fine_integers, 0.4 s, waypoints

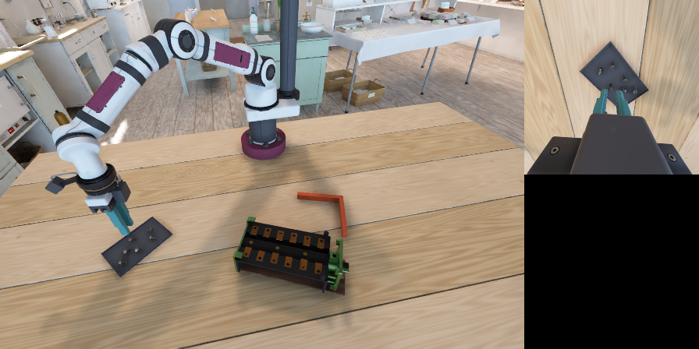R 351 -406 69, 0 -5 -100, 100 -9 1, 16. Camera 762 -117 539, -74 10 -66, 17 98 -4
35065,-40568,6883,22853,20937,-551,1569

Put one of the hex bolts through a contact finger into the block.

34798,-42441,1551,22460,21411,-655,1569
